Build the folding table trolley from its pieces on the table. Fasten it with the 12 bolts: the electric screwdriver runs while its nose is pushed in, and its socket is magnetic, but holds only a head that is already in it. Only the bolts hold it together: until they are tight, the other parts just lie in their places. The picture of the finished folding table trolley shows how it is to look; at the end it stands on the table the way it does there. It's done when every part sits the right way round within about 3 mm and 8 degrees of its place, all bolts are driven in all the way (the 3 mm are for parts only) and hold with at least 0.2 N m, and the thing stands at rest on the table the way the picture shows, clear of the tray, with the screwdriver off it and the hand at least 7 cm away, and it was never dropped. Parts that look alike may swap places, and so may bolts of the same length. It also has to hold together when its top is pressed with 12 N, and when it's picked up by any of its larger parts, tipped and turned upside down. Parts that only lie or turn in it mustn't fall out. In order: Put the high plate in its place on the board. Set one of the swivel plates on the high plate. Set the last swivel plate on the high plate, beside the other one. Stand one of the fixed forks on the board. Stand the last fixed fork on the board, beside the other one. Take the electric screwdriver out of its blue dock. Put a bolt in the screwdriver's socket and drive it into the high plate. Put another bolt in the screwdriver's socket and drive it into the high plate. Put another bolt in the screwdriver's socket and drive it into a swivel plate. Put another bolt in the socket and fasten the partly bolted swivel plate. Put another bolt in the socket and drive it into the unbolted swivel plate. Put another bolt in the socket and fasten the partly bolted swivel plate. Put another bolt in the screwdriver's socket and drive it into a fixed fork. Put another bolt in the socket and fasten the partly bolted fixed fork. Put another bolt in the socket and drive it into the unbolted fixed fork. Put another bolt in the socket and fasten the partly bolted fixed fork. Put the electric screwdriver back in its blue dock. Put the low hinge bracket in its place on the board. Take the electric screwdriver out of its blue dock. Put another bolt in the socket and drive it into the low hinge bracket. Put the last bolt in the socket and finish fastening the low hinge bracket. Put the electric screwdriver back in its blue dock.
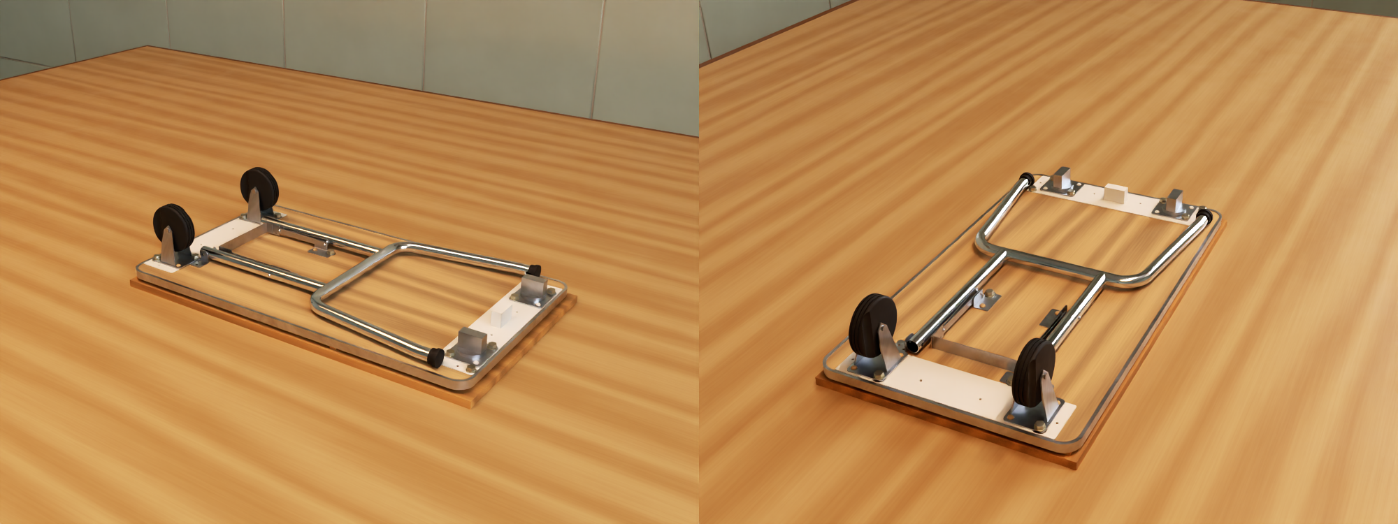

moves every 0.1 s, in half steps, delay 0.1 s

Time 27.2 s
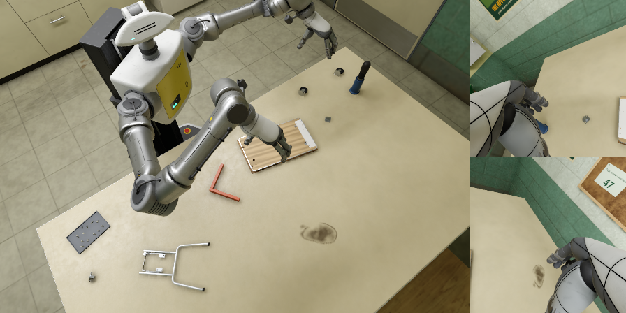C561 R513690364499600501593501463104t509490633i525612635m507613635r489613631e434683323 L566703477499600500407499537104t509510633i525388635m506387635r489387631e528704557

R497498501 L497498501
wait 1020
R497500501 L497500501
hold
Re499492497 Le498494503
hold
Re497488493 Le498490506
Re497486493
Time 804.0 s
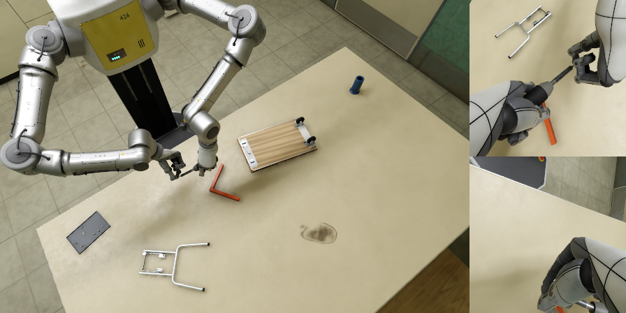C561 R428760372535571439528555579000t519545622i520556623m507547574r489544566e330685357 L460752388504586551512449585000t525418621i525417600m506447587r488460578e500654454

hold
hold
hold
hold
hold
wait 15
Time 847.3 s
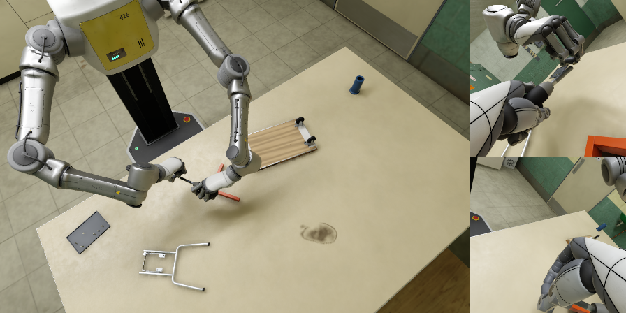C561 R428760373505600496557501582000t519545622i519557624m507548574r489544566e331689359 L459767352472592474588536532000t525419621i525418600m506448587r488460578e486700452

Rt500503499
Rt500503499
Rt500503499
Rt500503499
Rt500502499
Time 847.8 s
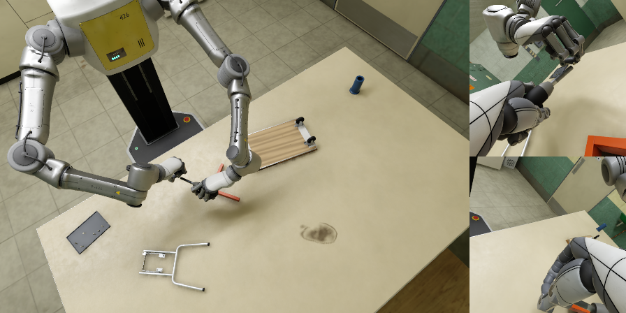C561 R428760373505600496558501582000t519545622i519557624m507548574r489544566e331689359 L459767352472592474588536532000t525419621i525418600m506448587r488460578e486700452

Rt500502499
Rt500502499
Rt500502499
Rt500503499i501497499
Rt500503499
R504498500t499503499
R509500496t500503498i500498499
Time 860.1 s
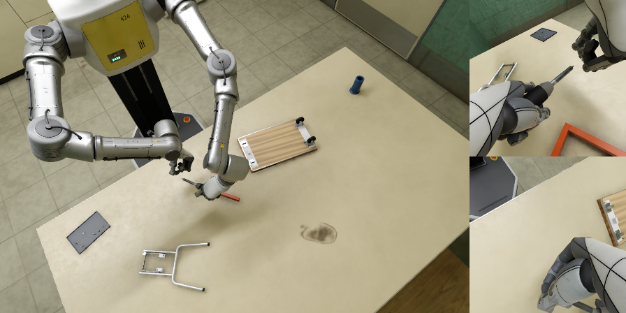C561 R427758376469577444557562553000t519546622i520557623m507547575r489544567e362662360 L467763359506596529583479551000t525419621i525418600m506448586r488460577e477682437

R470484514500464500500m500500502 L529476514479500465500
R462484504502454501500m500500502 L535472520473498457500
R449486491502440501500m500500502 L543466530468498446500
R440490483502434501500m500500502 L547462545466500442500
R436490481502434501500m500500502e421484490 L548460555466502442500
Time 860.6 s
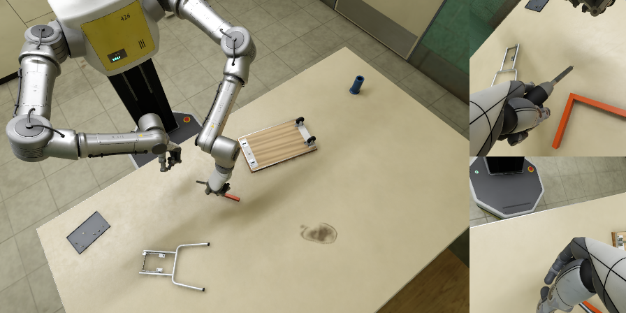C561 R418754377493577436532562571000t518540622i519562624m507547578r489543571e350658357 L480757361542590510571461559000t525419621i525418600m506448586r488460577e494664448

R437492476502434501500 L551460558469500445500
R437492472502434501500 L556462562470500447500
R436492466502432504500 L559462564474500452500
R435494464502432504500e419492505 L558462565476498459500
R437496462502432504500 L560464569482498465500
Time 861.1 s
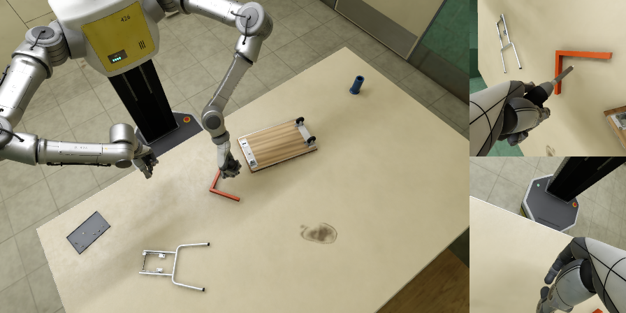C561 R402752370532578446482561577000t518540622i519562624m507547580r489543571e325654355 L496745375581558487547450572000t525419621i525418600m506448586r488460577e507657464

R439496461503432507500 L562466570486498470500
R440498460503434507500 L561474572491496477500e531498560
R444498457501434506500 L560478569493496486500
R443500456500432507500 L552494564496496491500
R440502457498432511500 L541512555499498494500e515508543
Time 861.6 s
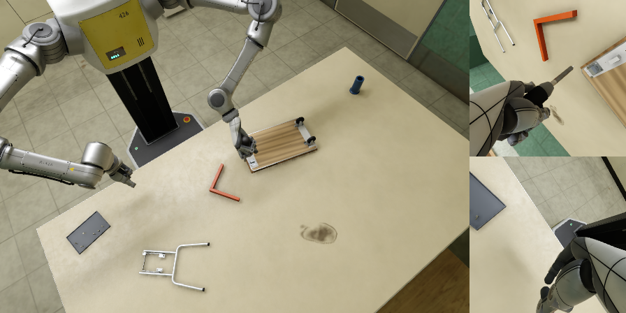C561 R386751359554581477437557552000t518540622i519562624m507547580r489543571e307651358 L512736393592535483534450580000t525419621i525418600m506448586r488460577e517656482

R443500456498432511500e479500508 L523524534499498497500
R446500458497432512500 L508538517e500526500
R447502457495434511500e490502505 L500538507
R448500455492434512500 L500522500
R448502459490434512500 L501514503
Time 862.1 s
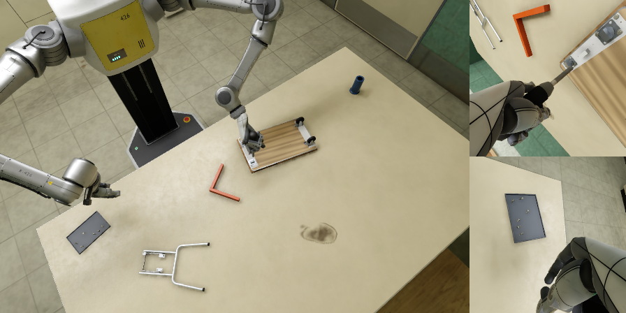C561 R370752348550586510413550502000t518540622i519562624m507547580r489543571e299651361 L518743401593532484531450581000t525419621i525418600m506448586r488460577e519660487

R450506463490434512500
R453504463488434511500 L499498502
R453504463484434511500
R453506463480434509500
R454508464480434509500
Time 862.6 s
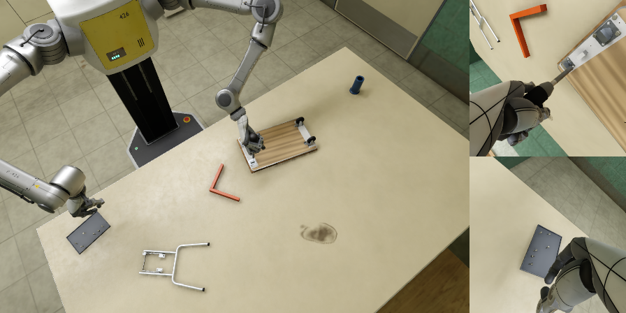C561 R356754337528592527426539445000t518540622i519562624m507547580r489543571e295648363 L519746401594532484531450581000t525419621i525418600m506448586r488460577e518662486

R455510466480436506500e477490514
R457512468477436502500
R459514471477438499500
R461514475476440497500
R467518481477444495500
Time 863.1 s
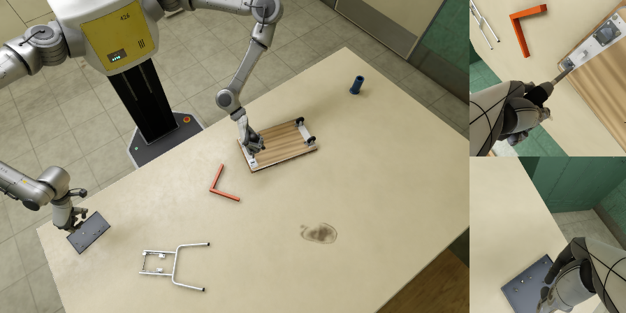C561 R343758327509598520470522407000t518540622i519562624m507547580r489543571e286646368 L519746401593532484531450581000t525419621i525418600m506448586r488460577e519662487

R474520486480452494500
R481522488484460492500
R488526490487470491500
R492528495492482495500
R497526501
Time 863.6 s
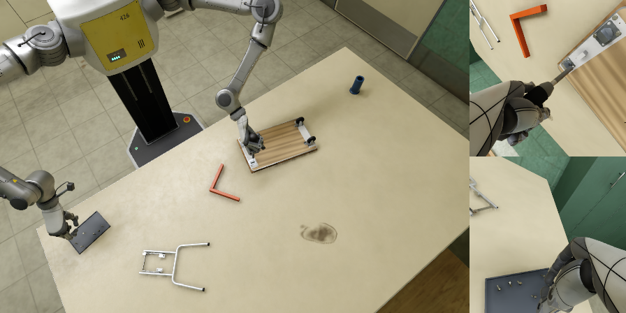C561 R336764322508599507512506401000t518540622i519562624m507547580r489543571e278648372 L518746401593532484531450581000t525419621i525418600m506448586r488460577e519662487

R501518503498498499500
R502506504
hold
hold
hold
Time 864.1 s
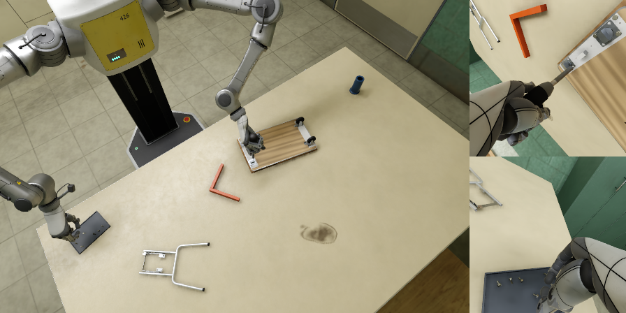C561 R335769321508599506516505401000t518540622i519562624m507547580r489543571e278651371 L518746401593532484531450581000t525419621i525418600m506448586r488460577e519662487

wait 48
L500500500
L501500498
L500500500
L502500501
L501500503
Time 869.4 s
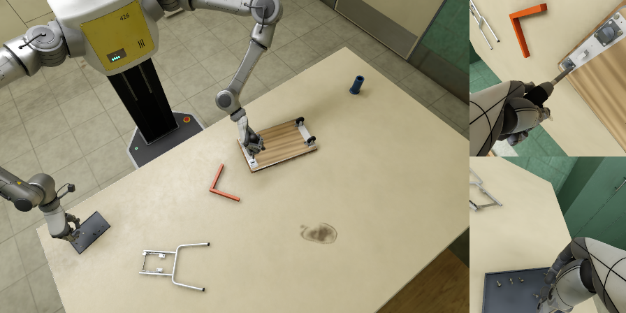C561 R335769321508599506516505401000t518540622i519562624m507547580r489543571e278651371 L519746400593532484531450581000t525419621i525418600m506448586r488460577e518662486

L501500503
L501500503
hold
hold
L500500504
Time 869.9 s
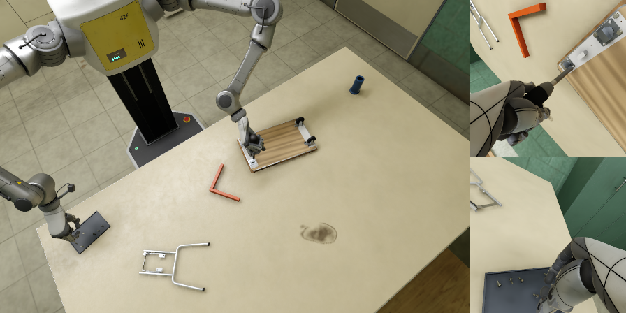C561 R335769321508599506516505401000t518540622i519562624m507547580r489543571e278651371 L519747400593532484531450581000t525419621i525418600m506448586r488460577e518663486

hold
R501498503 L502500504
L502500501
L498498499
L498496503
Li500505498
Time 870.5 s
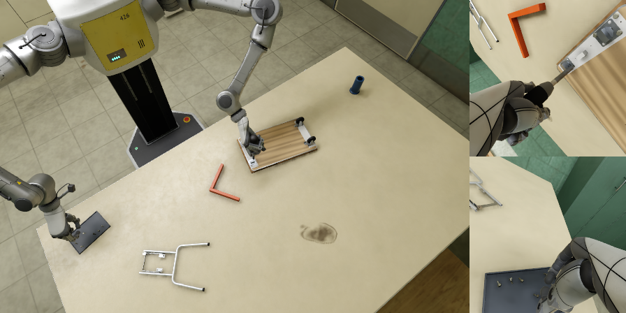C561 R335769321508599506516505401000t518540622i519562624m507547580r489543571e278651371 L519747400593532484531450581000t525419621i525418600m506448586r488460577e518663486

L502496504
L503498502
L499498502
hold
L498500503
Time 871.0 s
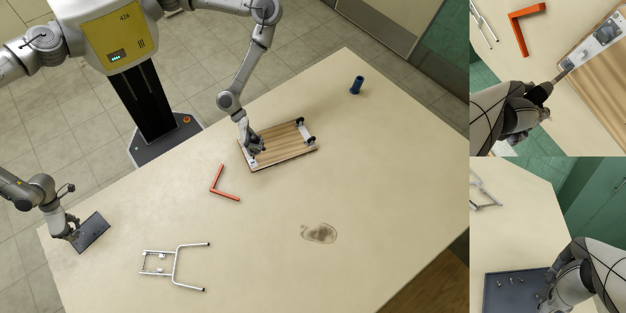C561 R335769321508599506516505401000t518540622i519562624m507547580r489543571e278651371 L519747400593532484531450581000t525418621i525418599m506448586r488460577e518663486

L501500503
hold
L501498503
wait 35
L501500503
L501502503
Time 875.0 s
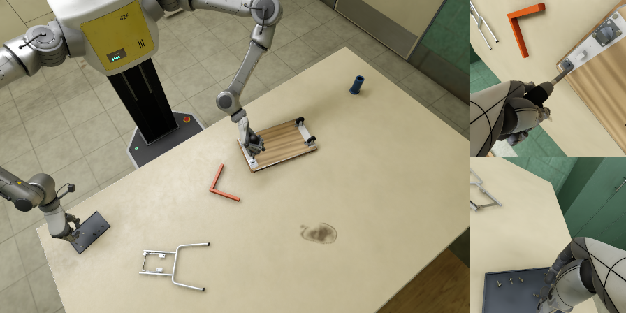C561 R335769321508599506516505401000t518540622i519562624m507547580r489543571e278651371 L519747400593532484531450581000t525418621i525418599m506448586r488460577e518663486

L501502503
L502502501500500500500
L502504501499500497500
L501506503
L502506504
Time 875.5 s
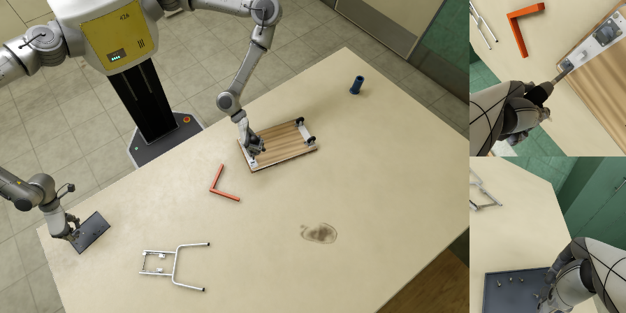C561 R335769321508599506516505401000t518540622i519562624m507547580r489543571e279651371 L519748400594531484531450581000t525418621i525418599m506449586r488460577e518664486

L502506504501500498500
hold
L504504505
hold
L501504506
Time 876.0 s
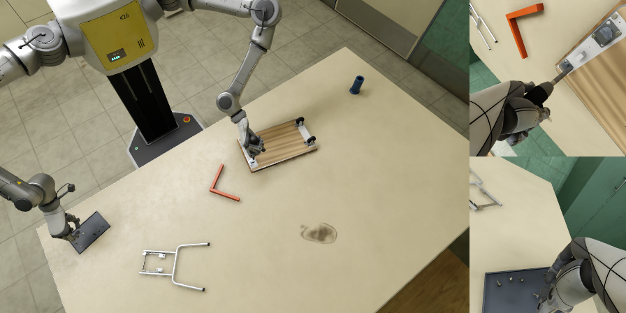C561 R335769321508599506516505401000t518540622i519562624m507547580r489543571e279651371 L519749400593532484531450581000t525418621i525418599m506449586r488460577e518665486

L500504504500500496500
L501504503
L503504502
L505504503
L504504505
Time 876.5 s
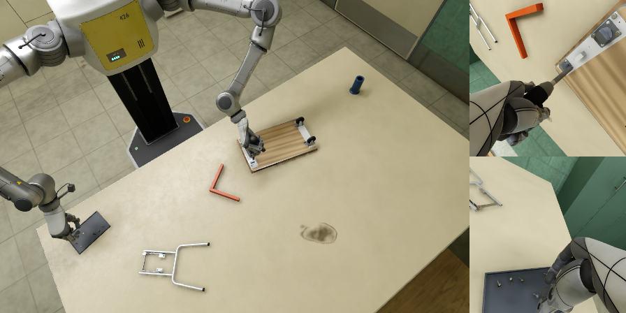C561 R335769321508599506516505401000t518540622i519562624m507547580r489543571e279651371 L519749400594531484531450581000t525418621i525418599m506449586r488460577e518665486

L503506507
L501506506
hold
hold
L502506504
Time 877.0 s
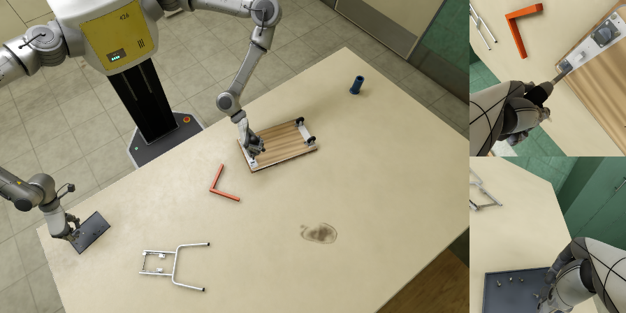C561 R335769321508599506516505401000t518540622i519562624m507547580r489543571e279651371 L519749400594531484531450581000t525418621i525418599m506449586r488460577e518665486

hold
hold
L502506504
hold
L502506504
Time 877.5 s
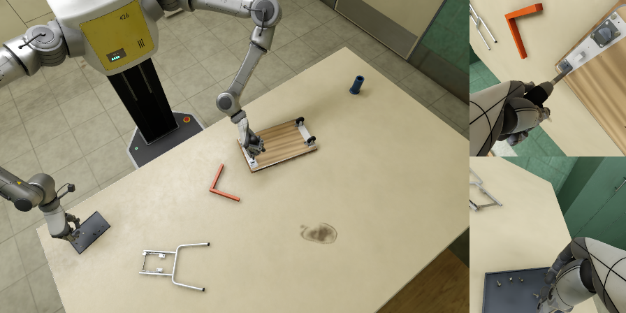C561 R335769321508599506516505401000t518540622i519562624m507547580r489543571e279651371 L519749400594531484531450581000t525418621i525418599m506449586r488460577e518665486

hold
hold
L504506505
hold
L502508504
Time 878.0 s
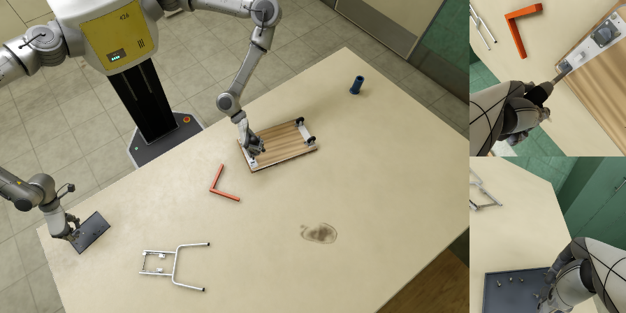C561 R335769321508599506516505401000t518540622i519562624m507547580r489543571e279651371 L519749400594531484531450581000t525418621i525418599m506449586r488460577e518665486

hold
L502506504
L502504504
L502500504501500498500
L502500504
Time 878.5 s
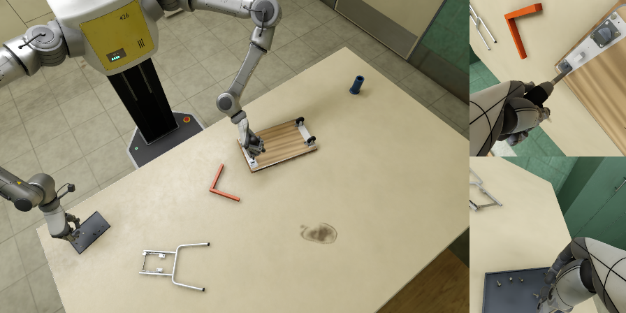C561 R335769321508599506516505401000t518540622i519562624m507547580r489543571e279651371 L519749400594531484531450581000t525418621i525418599m506449586r488460577e518665486

L502498504500500500500
hold
L500500504
L500504504500500496500
L501506503
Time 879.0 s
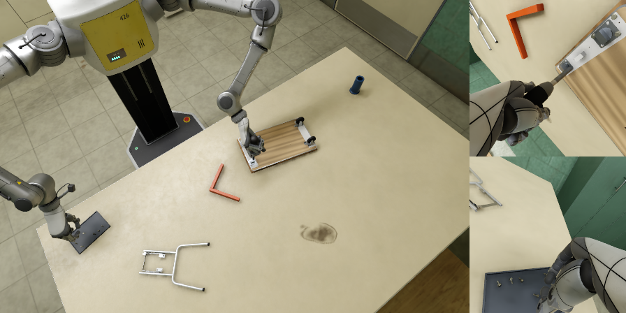C561 R335769321508599506516505401000t518540622i519562624m507547580r489543571e279651371 L519749400593533484532450581000t525418621i525418599m506449586r488461577e518665486

L501508503500500496500
L502508504
L502508504
Lr499498494
hold
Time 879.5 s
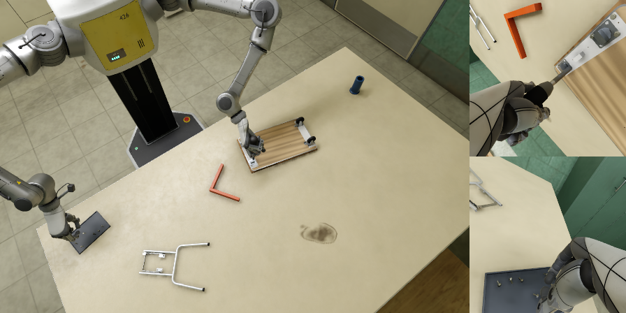C561 R335769321508599506516505401000t518540622i519562624m507547580r489543571e279651371 L519750400594531484530450581000t525418621i525418599m506449586r488461577e518666486

hold
hold
hold
hold
hold
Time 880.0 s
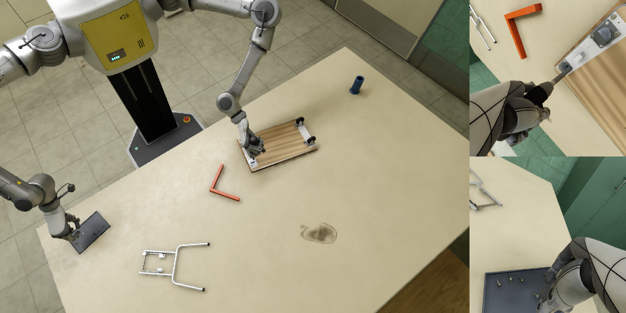C561 R335769321508599506516505401000t518540622i519562624m507547580r489543571e279651371 L519750400594531484531450581000t525418621i525418599m506449586r488461577e518666486

hold
hold
hold
hold
hold
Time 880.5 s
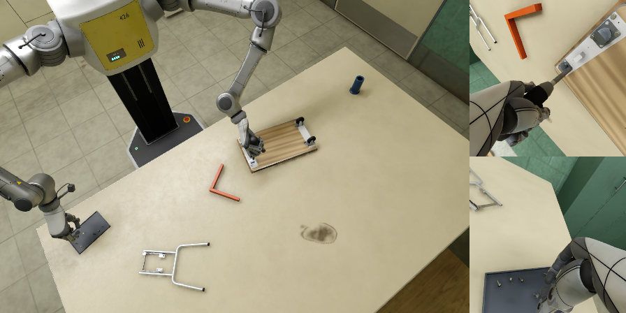C561 R335769321508599506516505401000t518540622i519562624m507547580r489543571e279651371 L519750400594531484531450581000t525418621i525418599m506449586r488461577e518666486

hold
hold
hold
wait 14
L502502504
L502500504501500498500e496496491
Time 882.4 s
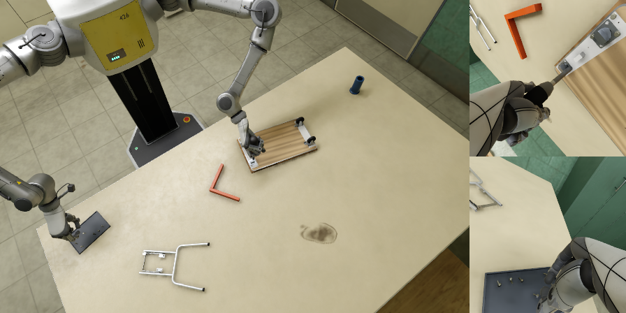C561 R335769321508599506516505401000t518540622i519562624m507547580r489543571e279651371 L519750400593531484531450581000t525418621i525418599m506449586r488461577e518666486

L501498506500500500500
L501498506
hold
hold
L500504504
L501508503500498496500
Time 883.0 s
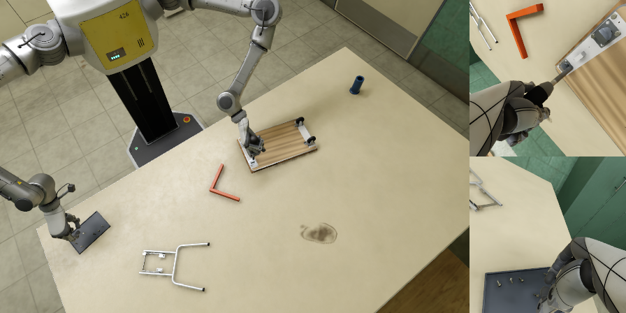C561 R335769321508599506515505401000t518540622i519562624m507547580r489543571e279651371 L519749400593532483531450581000t525418621i525418599m506449586r488461577e518664486

L502510504
hold
L502508504r500498494
hold
hold
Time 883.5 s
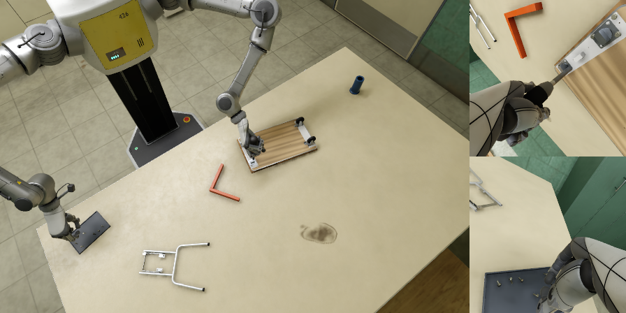C561 R335769321508599506516505401000t518540622i519562624m507547580r489543571e279651371 L519750400594531485530450581000t525418621i525418599m506449586r488461577e518665485

hold
hold
hold
hold
hold
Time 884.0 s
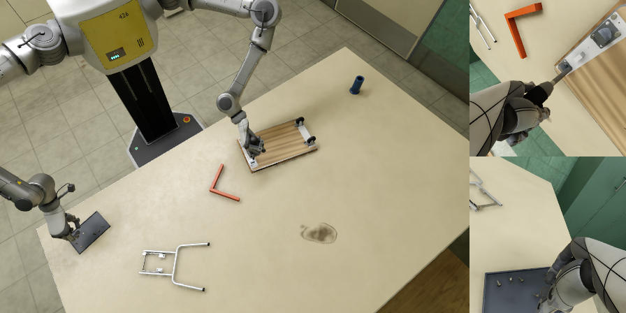C561 R335769321508599506516505401000t518540622i519562624m507547580r489543571e279651371 L519750400594532484531450581000t525418621i525418599m506449586r488461577e518665486

hold
hold
hold
hold
hold
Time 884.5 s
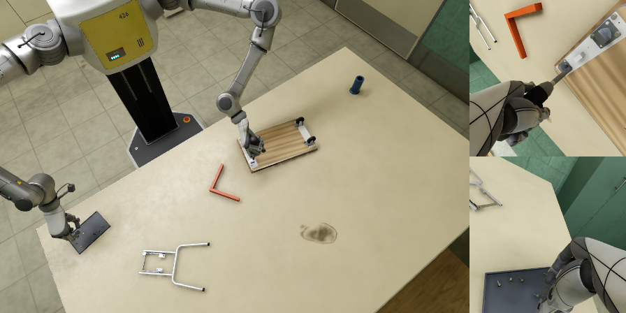C561 R335769321508599506516505401000t518540622i519562624m507547580r489543571e279651371 L519750400594532484531450581000t525418621i525418599m506449586r488461577e518665486

hold
hold
hold
hold
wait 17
R502508501 L500502504
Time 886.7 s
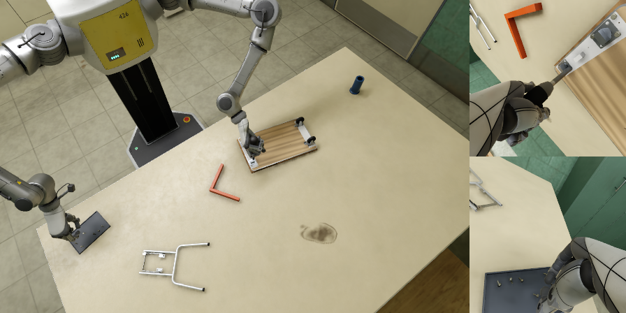C561 R335769321508599506516505401000t518540622i519562624m507547580r489543571e279651371 L519750400594532484531450581000t525418621i525418599m506449586r488461577e518665486

R503526499 L500496504500500500500
R504538500498500499500 L506496509496500507500
R502540504 L516504515489500514500
R500532504 L524512522482500521500
R500524504 L528516527477500528500
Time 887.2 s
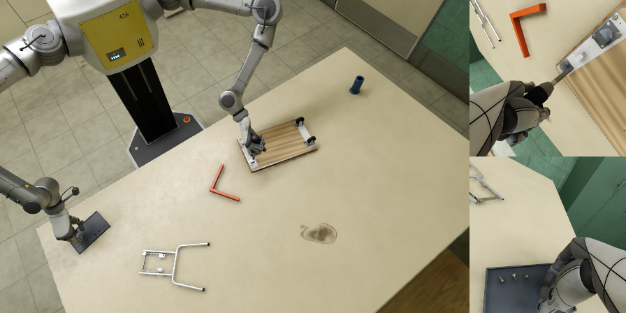C561 R336776321509599506516504401000t518540622i519562624m507547580r489543571e281656369 L520750401592537483533455583000t525418621i525418599m506449586r488461577e520665490

R498516503 L529518528475502532500
L530522527473502530500e509528575
Rt501503500i501496500 L527522524474502529500
Rt501505500i501495500 L522522521477502528500
Ri501495500 L516516515484500521500
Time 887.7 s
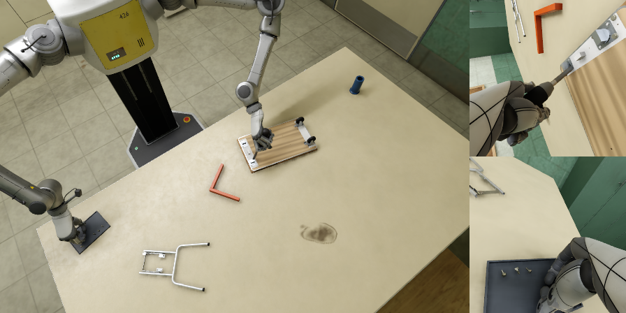C561 R335780321509599506516504401000t518540622i519562624m507547580r489543571e282659368 L527756407579555473542485590000t525418621i525418599m506449586r488461577e523672510

Rt500501500i500499500 L509502508
Rt500503499i500496498m500500499r500500499 L502490504
Rm500500497r500500497 L499484502
Rm500500496 L501486503
Rr500500497
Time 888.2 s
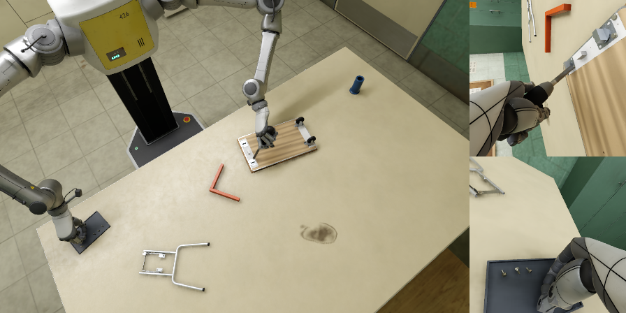C561 R335780321509599506516504401000t519544622i520557623m507547579r489543570e282660368 L530757409574560469543494590000t525418621i525418599m506449586r488461577e523674517

Rm500500497r500501498
Rr500501498
hold
hold
L498496503499500502500
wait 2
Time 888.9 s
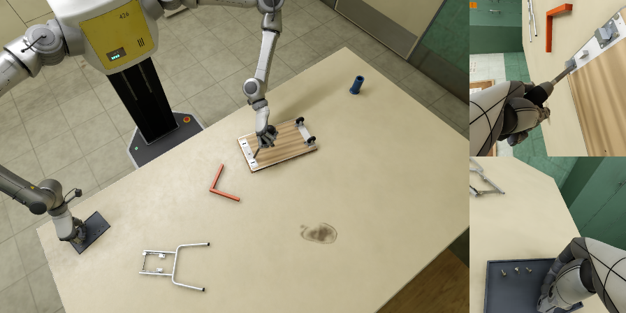C561 R335780321509599506516504401000t519544622i520556623m507547574r489544566e282660368 L530756409574560469543494590000t525418621i525418599m506449586r488461577e523674517

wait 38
Rt500503499
hold
hold
hold
hold
hold
hold
hold
hold
Ri500498499
hold
hold
hold
hold
hold
hold
hold
hold
hold
hold
hold
hold
hold
hold
hold
hold
hold
hold
hold
hold
hold
hold
hold
hold
hold
hold
hold
hold
hold
hold
hold
hold
hold
Rt500503499
Rt500503499
Rt500503499
hold
hold
R501492503 L501492503
R502472504500502500500 L506474506
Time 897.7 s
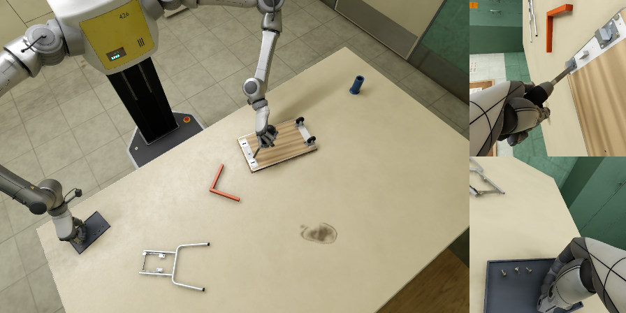C561 R335780321509599506516504401000t519544622i520557623m507547574r489544566e282660368 L530756409574560469543495590000t525418621i525418599m506449586r488461577e523674517

R510456506502510501500 L501456510497502505500
R530456519508530503500e524476489 L479446510493502515500
R552462531511550505500 L460448507489502521500
R571472538515562507500 L442464498487502525500e500494514
R581480544516566508500 L430480491487504525500
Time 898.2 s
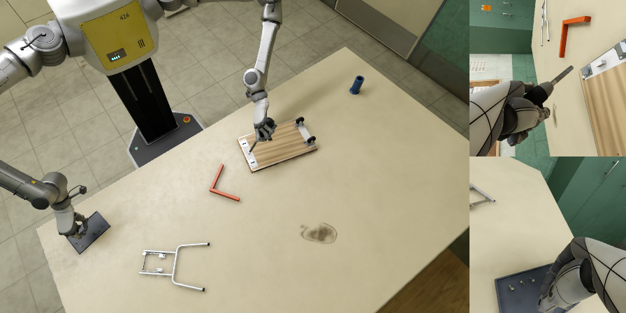C561 R342771325509599508494509401000t519544622i520557623m507547574r489544566e285655367 L526746410568564465544503590000t525418621i525418599m506449586r488461577e523669523

R586484548517566506500 L425492488489504524500
R587486549516564505500 L423498487489504524500
R587492549515562507500e606528468 L423502487489502521500
R585498549516562508500 L423506484490502520500e495542478
R586498550515562507500t500502499 L425512480490502520500
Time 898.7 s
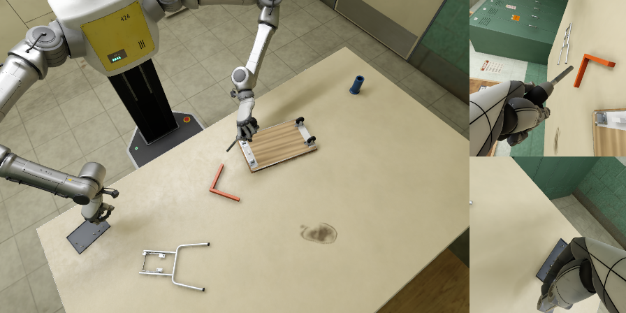C561 R364767337512598516438520424000t519545622i520557623m507547574r489544566e307660358 L505744406552573456544522587000t525418621i525418599m506449586r488461577e523675523

R586500550516560505500 L429516478492502516500
R585504552516560505500 L436522481494504513500e491548470
R585500549514558504500t500503499 L446518480494502510500
R586500550514558504500t500503499 L456522484
R585500552514558504500t500503499 L465520485
